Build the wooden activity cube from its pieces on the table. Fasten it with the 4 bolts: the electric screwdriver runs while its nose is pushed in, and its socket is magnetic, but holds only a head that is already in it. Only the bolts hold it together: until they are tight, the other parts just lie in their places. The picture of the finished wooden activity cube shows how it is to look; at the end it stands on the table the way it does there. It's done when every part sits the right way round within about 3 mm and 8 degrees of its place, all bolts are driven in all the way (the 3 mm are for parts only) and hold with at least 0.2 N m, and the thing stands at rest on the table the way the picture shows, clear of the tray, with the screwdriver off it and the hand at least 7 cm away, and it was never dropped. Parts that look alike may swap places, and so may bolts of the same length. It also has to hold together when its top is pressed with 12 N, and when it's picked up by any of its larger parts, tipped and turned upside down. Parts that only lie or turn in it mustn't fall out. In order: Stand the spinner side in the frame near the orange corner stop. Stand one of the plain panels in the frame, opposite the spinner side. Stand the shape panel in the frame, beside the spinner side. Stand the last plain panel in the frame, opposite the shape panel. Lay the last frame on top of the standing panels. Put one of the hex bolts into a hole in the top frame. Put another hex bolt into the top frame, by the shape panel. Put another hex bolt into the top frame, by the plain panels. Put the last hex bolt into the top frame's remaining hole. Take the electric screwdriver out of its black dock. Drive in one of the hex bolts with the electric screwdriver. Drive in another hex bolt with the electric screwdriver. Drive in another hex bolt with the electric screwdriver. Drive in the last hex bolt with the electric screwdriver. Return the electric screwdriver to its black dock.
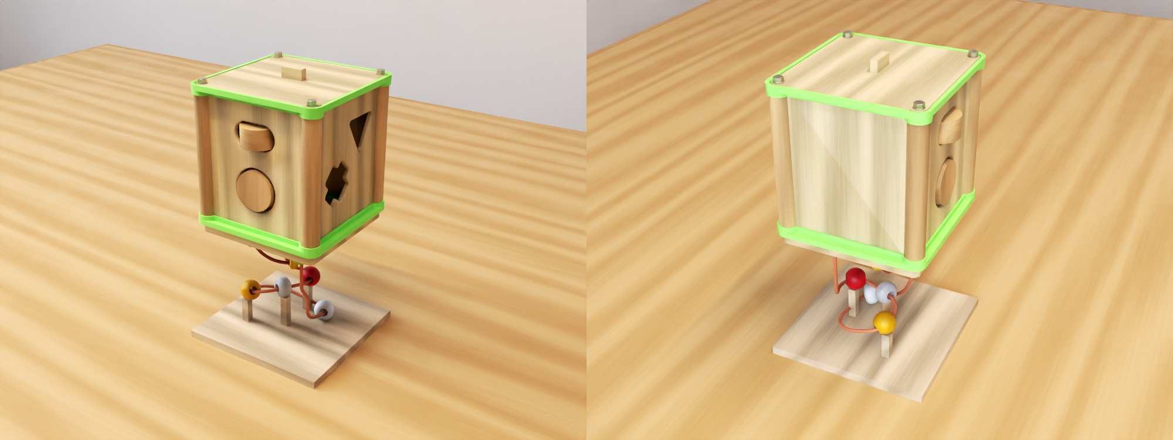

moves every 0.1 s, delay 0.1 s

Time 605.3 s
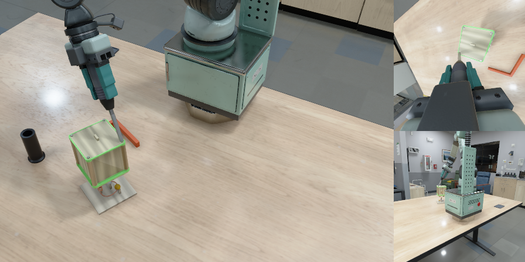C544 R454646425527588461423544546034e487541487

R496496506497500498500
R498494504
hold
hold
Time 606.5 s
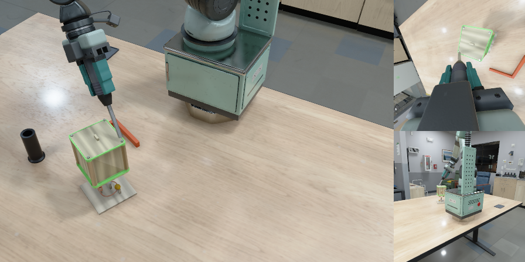C544 R453645427529586458424548544034e485541489

hold
hold
hold
hold
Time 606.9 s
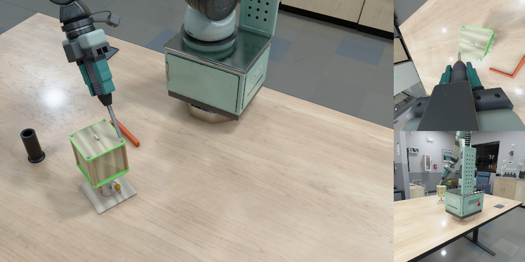C544 R453645427529586458424548544034e485541489

hold
hold
hold
hold
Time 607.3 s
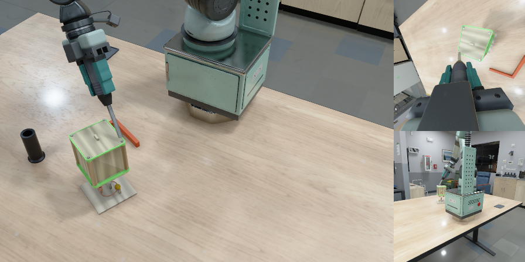C544 R453645427529586458424548544034e485541489

hold
hold
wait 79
R499498501
R498495502502500501500
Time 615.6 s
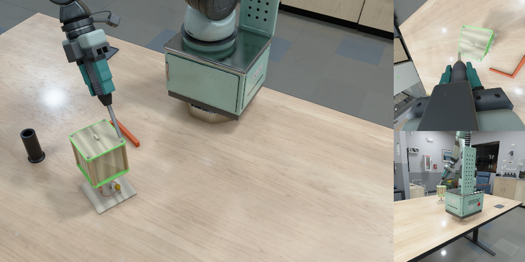C544 R453645427529586458424548544034e485541489

R496492504504500503500
R496490504508500506500
R496490504512500508500
R496491504514500510500
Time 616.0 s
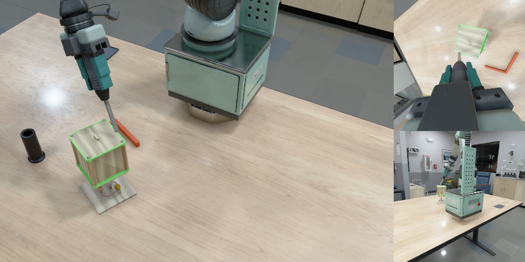C544 R451641429524591466421539548034e488540490

R496493504514500510500
R496494502514500511500
R497495502515500511500
R497496502513500509500
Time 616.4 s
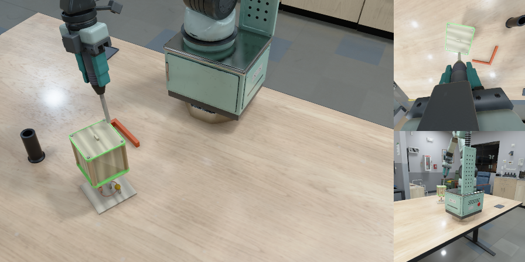C544 R449639430509599487417515554034e493539488

R498499502510500507500
R497502502506500505500
R497505503503500502500
hold
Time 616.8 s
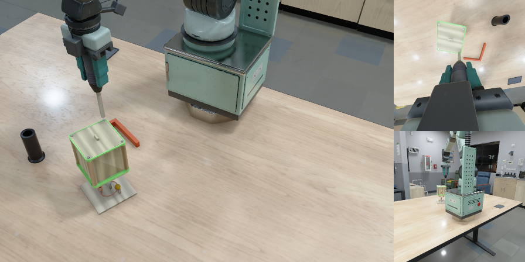C544 R448639431500600500416500555034e495539485

R500501501
hold
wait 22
R501502500
R502505500
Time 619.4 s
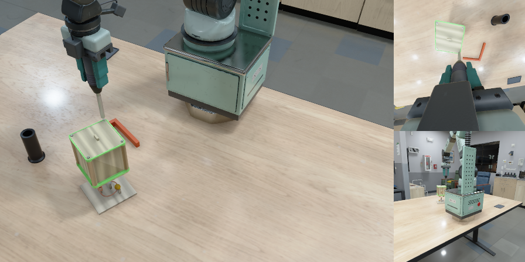C544 R448640432500600500416500555034e495539484

R502507500
R500506500
R500507500
R500507500
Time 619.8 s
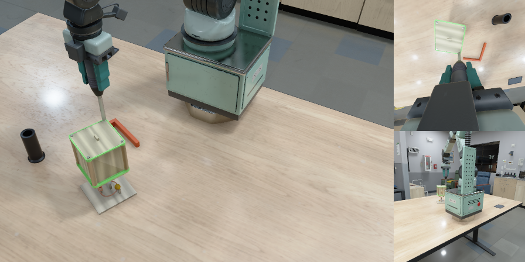C544 R449642431500600500416500555034e494540483

R500506500
R500507500
R500508500
R500509501
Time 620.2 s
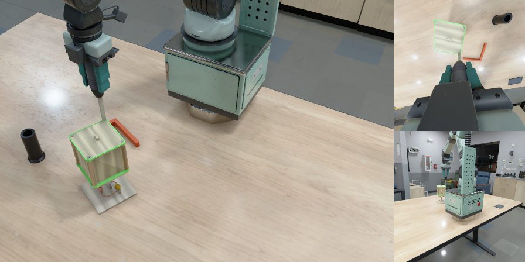C544 R448643431501600501416500555034e494540483

hold
hold
R500510500
hold
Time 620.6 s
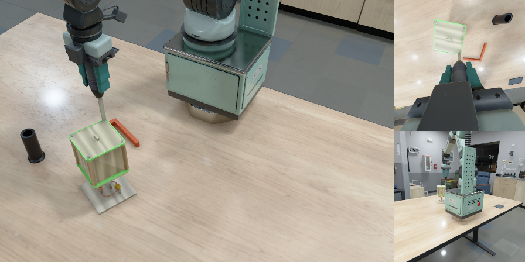C544 R448643432501600500416500555034e494540483

hold
hold
hold
hold
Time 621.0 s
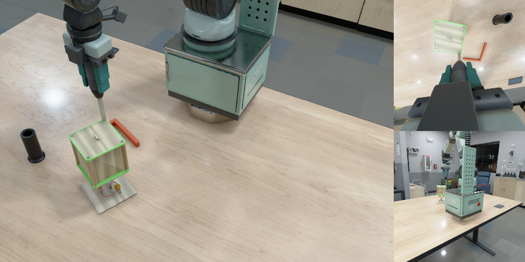C544 R448643431501600501416500555034e494540482

hold
hold
hold
R501509500
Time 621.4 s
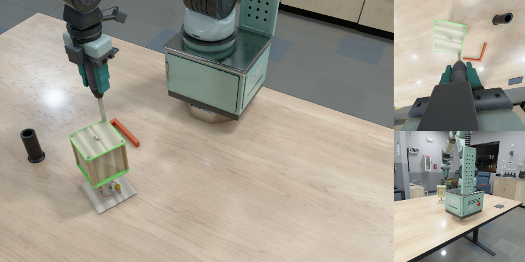C544 R448643431501600501416500555034e494540482

R501510500
hold
R501510500
hold
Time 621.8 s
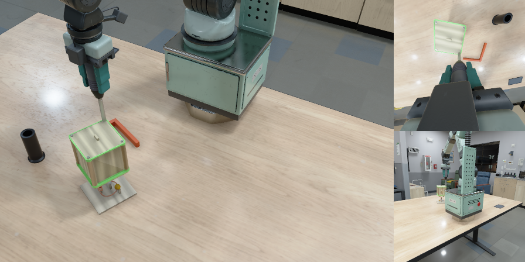C544 R448644431500600501416500555034e494540482

hold
R501510500
hold
R501510500
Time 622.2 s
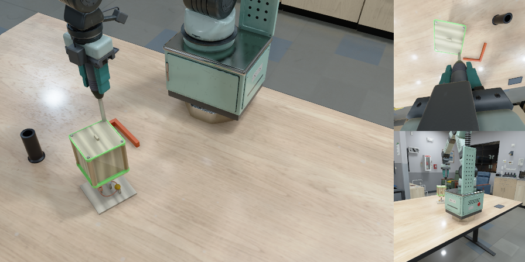C544 R449644431500600501416500555034e494540482

hold
R501510500
hold
R501510500
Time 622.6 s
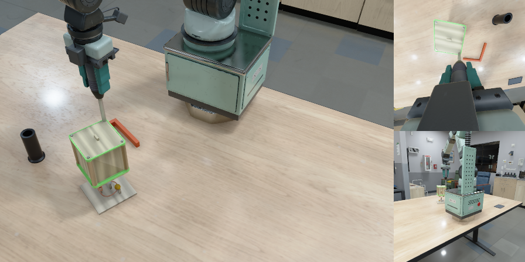C544 R449644431500600501416500555034e494540482

hold
R501510500
hold
R501511500
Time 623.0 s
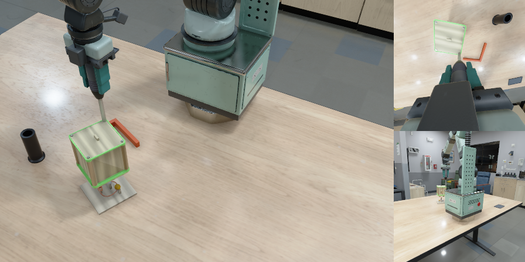C544 R449644431500600501416499555034e494540482

hold
R501510500
hold
hold
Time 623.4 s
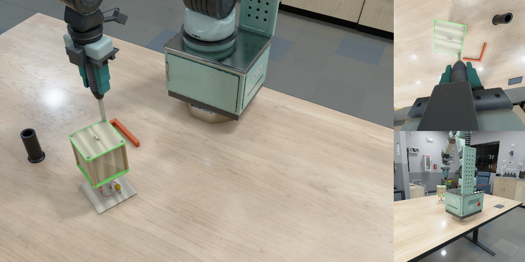C544 R449644431500600501416500555034e494540482

hold
hold
hold
hold
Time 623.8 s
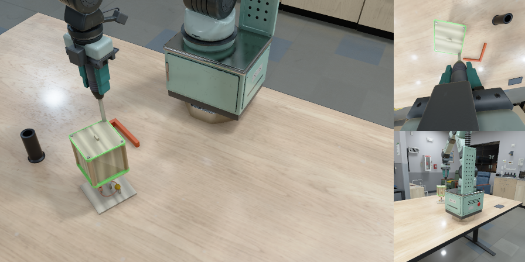C544 R449644431500600501416500555034e494540482

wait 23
R501506501
R500501501
R500498501
R500497501
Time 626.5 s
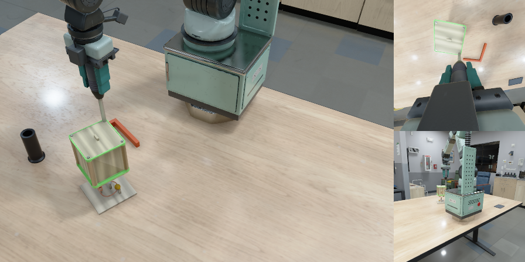C544 R448644431500600500416500555034e494540482

R498499502499500497500
R494500502499500493500
R489501503498500488500
R486501504497500485500
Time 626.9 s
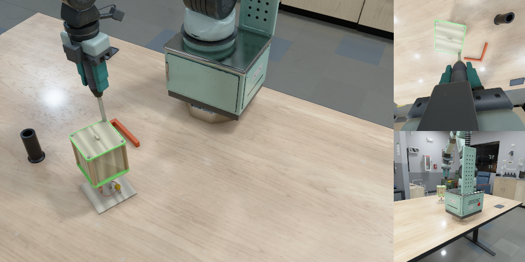C544 R447643432505600499416505555034e492540483

R484502504496500483500
R483503503496500483500
R482505504496500483500
R485506504496500485500
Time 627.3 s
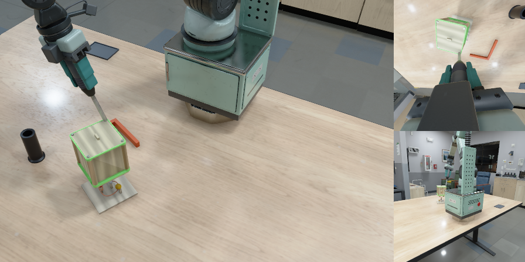C544 R441644434530595493420529553034e479546480

R487506504496501487500
R490505502497501491500
R493501500498500494500
R495496500
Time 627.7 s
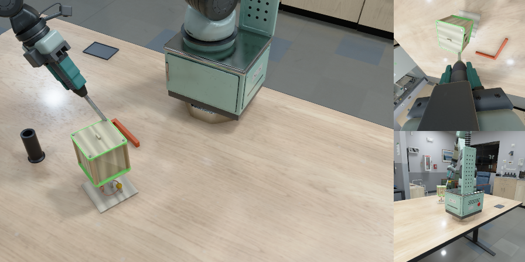C544 R435646435549587489428547552034e467553479

R497494501
R498496501
hold
hold
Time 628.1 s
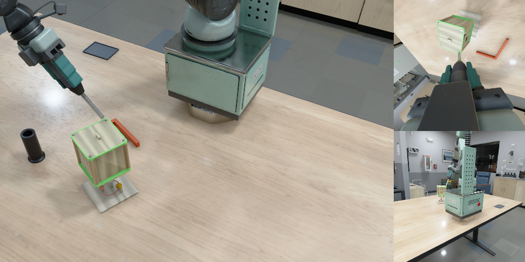C544 R434645436550586488429549551034e466554479

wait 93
R496496501
R491492503
R481497505501500504500
R471507508502500510500
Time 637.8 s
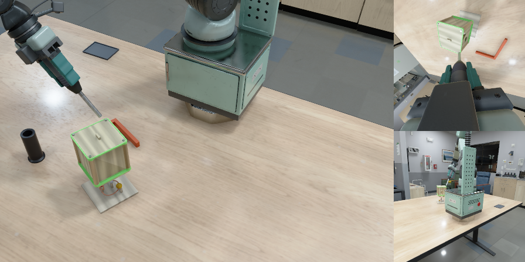C544 R432644436550586488429549551034e465554479

R462516509503500514500
R457520509504500517500
R455522510504500518500
R455521511504500518500
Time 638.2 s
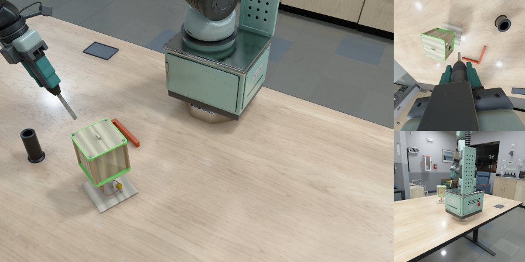C544 R417650440533594492422532553034e462557478

R456522511504500518500
R456523510504500518500
R464523508503500514500
R476521505502500508500
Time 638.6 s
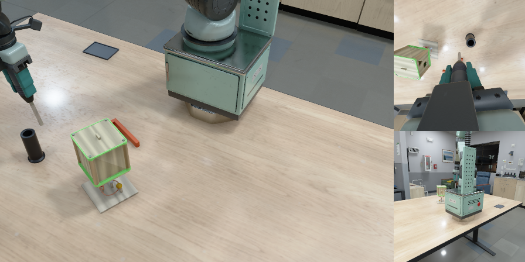C544 R398659445508600498416508554034e459561475

R487524502501500504500
R495531501
R500533500
R501531500
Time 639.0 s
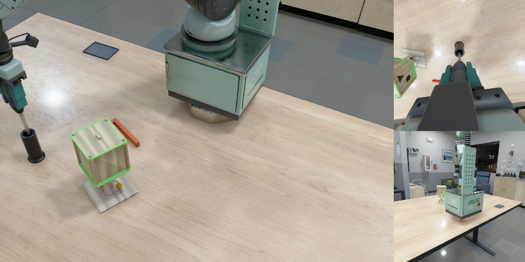C544 R391671446500600500416500554034e454568472

R500526500
R500521500
R499516500
R499513501
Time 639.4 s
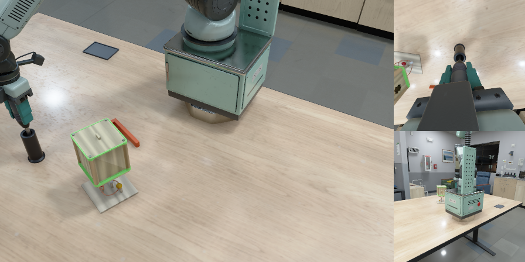C544 R391683446500600500416500554034e450573470

R499510501
R500508501
R500507500
R500506500
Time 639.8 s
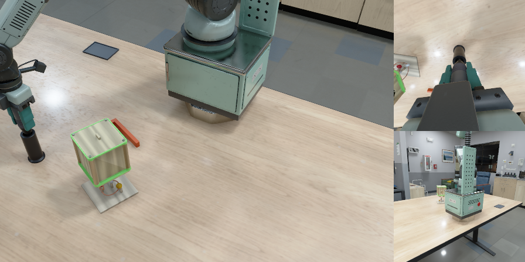C544 R391688447500600500416500554034e449576469

R500503500
R500501501
hold
hold
hold
